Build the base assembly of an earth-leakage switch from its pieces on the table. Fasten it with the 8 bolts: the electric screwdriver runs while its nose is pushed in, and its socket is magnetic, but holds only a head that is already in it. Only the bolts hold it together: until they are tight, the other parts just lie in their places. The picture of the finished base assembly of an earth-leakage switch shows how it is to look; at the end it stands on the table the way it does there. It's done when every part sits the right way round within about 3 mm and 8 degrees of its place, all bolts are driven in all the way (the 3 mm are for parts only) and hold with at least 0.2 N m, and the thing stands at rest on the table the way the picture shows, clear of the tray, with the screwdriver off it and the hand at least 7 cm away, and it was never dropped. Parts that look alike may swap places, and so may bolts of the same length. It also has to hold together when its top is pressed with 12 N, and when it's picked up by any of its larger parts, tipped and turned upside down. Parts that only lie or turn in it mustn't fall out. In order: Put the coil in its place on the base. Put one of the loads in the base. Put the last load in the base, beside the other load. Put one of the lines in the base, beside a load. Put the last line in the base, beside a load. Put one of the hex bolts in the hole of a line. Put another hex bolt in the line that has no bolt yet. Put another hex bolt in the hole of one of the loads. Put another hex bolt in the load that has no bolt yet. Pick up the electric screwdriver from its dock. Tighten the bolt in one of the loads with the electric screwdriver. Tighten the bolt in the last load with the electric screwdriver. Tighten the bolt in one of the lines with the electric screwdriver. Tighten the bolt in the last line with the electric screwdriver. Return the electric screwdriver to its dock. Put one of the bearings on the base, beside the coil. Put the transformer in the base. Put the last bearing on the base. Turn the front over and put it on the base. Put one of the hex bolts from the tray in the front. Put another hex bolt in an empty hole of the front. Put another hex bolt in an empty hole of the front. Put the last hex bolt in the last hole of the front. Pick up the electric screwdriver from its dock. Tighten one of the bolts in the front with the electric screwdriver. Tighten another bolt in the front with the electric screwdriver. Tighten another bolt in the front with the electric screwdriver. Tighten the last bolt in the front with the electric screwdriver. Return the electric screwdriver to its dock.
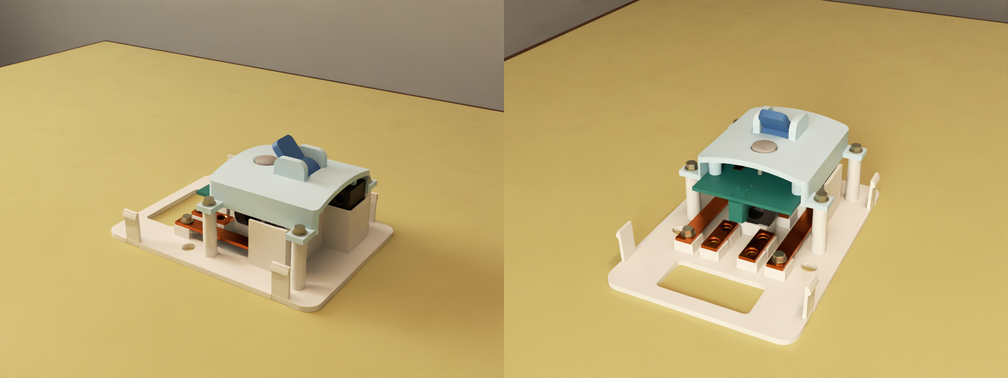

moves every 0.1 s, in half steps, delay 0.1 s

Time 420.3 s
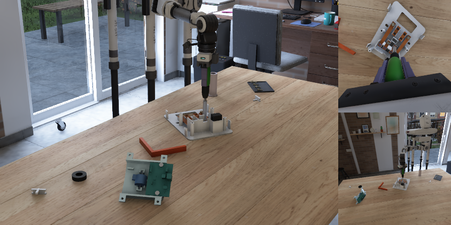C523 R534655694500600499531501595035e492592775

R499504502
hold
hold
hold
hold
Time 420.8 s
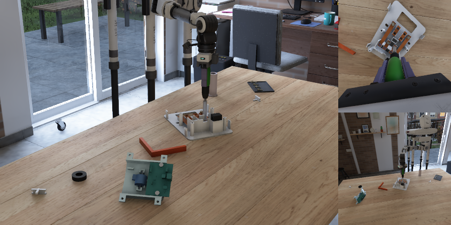C523 R534655694500600499531501595035e492592775

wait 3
R498506499
R499510497
R499512497
hold
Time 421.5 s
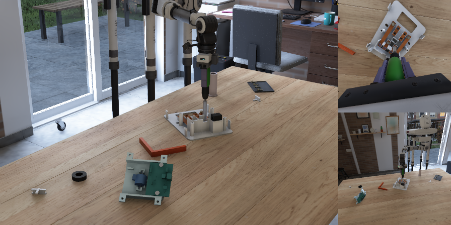C523 R534656694500600500531500595035e493593775

hold
R500508500
hold
R500510500
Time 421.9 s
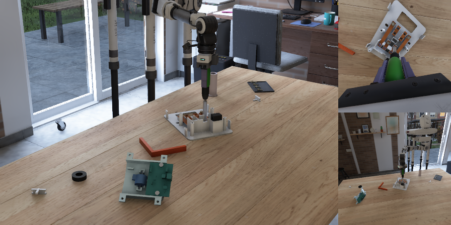C523 R534656694500600499531500595035e493593775

hold
hold
hold
R498510499
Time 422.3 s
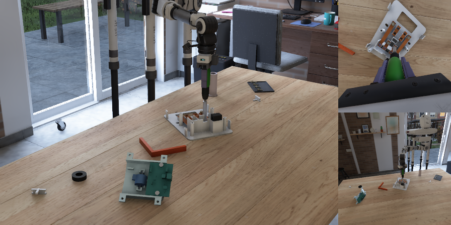C523 R534656694500600499531500595035e493593775

hold
hold
R500510500
hold
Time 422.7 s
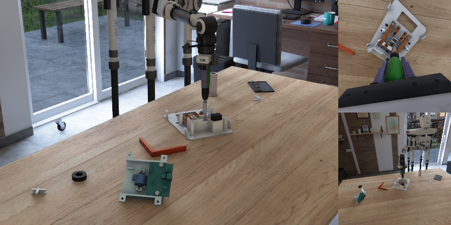C523 R534656694501600500531500595035e493593775

hold
R498510499
hold
hold
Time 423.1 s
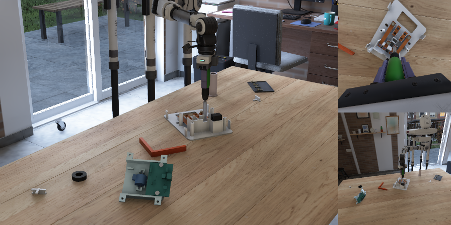C523 R534657694501600499531500595035e493593775

hold
R500510500
hold
hold
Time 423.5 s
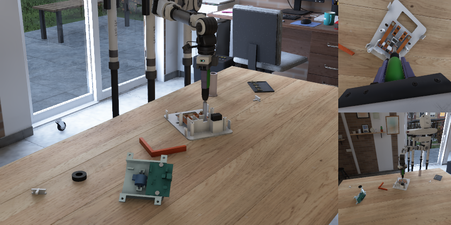C523 R534657694501600499531500595035e493594775

hold
hold
R498510499
hold
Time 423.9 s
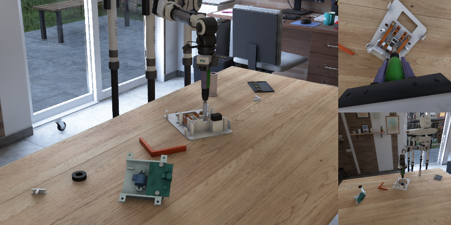C523 R534657694500600499530501595035e493594775

hold
hold
R502510501
hold
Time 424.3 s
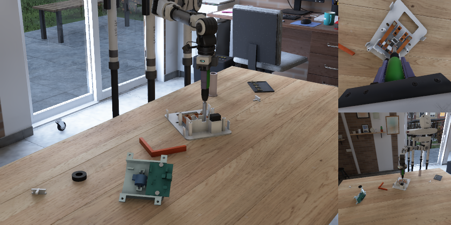C523 R534657694500600499531501595035e492594775

hold
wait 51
R500504500
R502494501e500490500
R502486501
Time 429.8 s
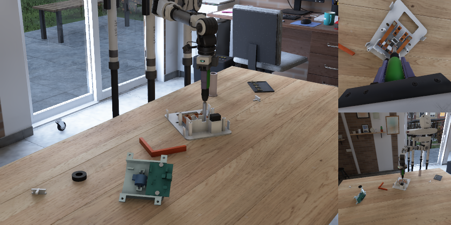C523 R534657694500600499531501595035e493593775

R502480501
R500464500501500498500
R500454500
R497446501
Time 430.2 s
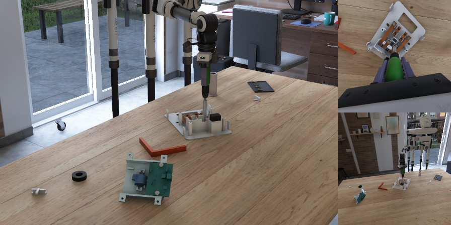C523 R534652694500600499531500595035e493590775

R494440499
R477446496e500472507
R460462493
R449484492
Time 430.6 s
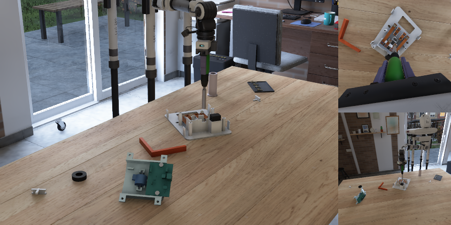C523 R532642693500600499531500595035e493586776

R451502493
R462518494
R475524495
R485530498
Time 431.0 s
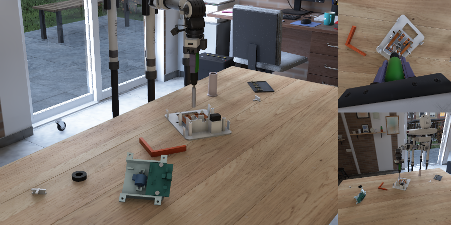C523 R521642692501600500531500595035e490587777

R493532500
R500528500e498508499
R500520500
R500510500
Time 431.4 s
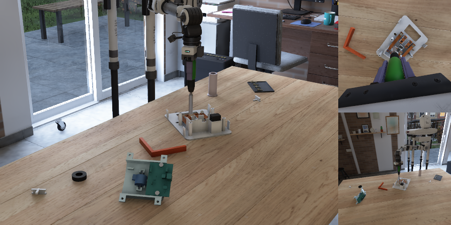C523 R520649691500600500531500595035e489589777

R500504500
hold
hold
hold
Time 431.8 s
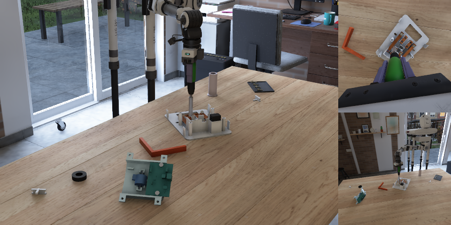C523 R520650691500600499531500595035e489590777

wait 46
R504500500
R507500500
R508502498
R508502498
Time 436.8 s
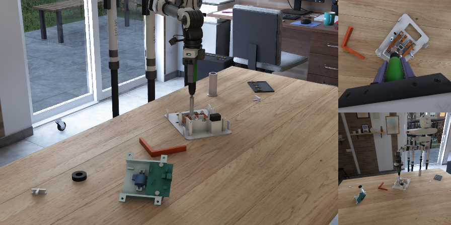C523 R521650691500600499531500595035e489590776

R508502498
R508502498
R510502499
R510502499
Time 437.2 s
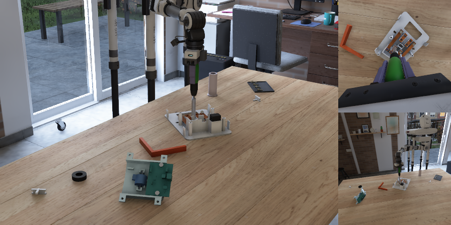C523 R523651691500600499531500595035e491591776

R507504500
R505506499
R503506499
R500506500
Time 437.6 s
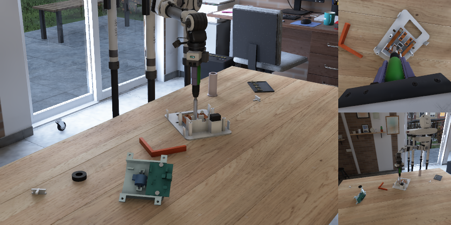C523 R524653690500600500531500595035e492592775

R499506502
R499506502
R500504500
R500504500
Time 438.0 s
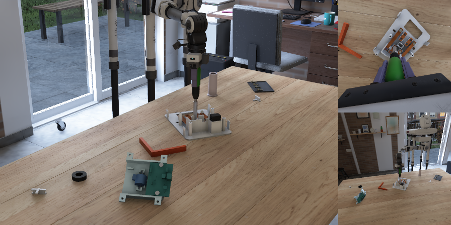C523 R524655691500600499531501595035e491593775

R500504500
R500506500
hold
hold
hold
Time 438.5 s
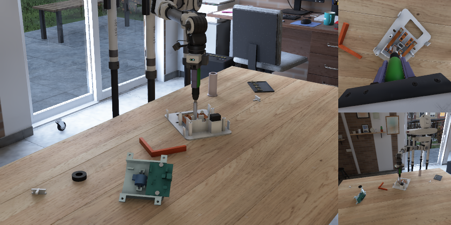C523 R524655690500600499531501595035e491593775

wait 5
R500508500
R498512499
R499512497
hold
hold
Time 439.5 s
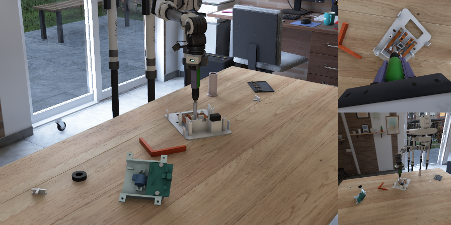C523 R524656690501600500531500595035e492594775

R500510500
hold
hold
R500510500
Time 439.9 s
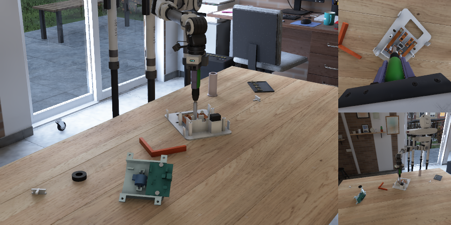C523 R524656690500600500531500595035e492594775

hold
R500510500
hold
R500510500
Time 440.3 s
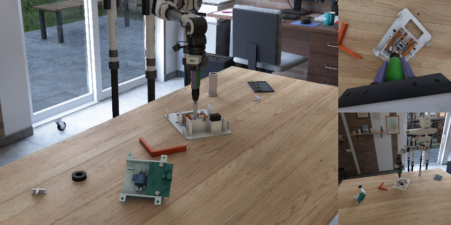C523 R524656690500600499531500595035e492594775

hold
R498510499
hold
R500510500
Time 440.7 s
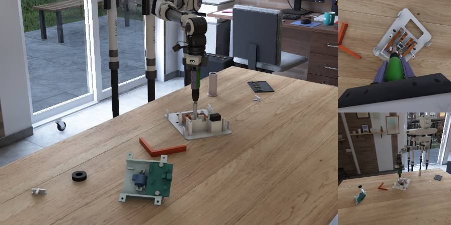C523 R524656690501600500531500595035e492594775

hold
R500510500
hold
R500510500
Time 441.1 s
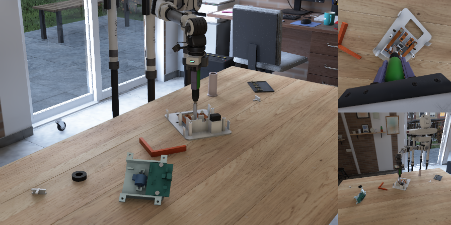C523 R524657690500600499531500595035e492594775

hold
R500510500
hold
hold
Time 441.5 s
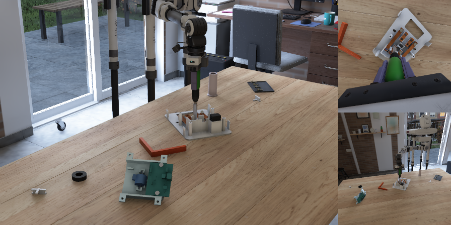C523 R524657690500600499531500595035e492594775

R501510498
hold
R500510500
hold
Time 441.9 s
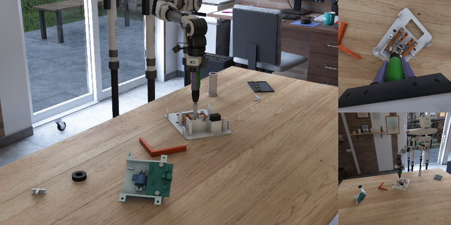C523 R524657690500600500530500595034e492594775

hold
hold
R500510500
hold
R500512500
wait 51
R500508500
R500502500
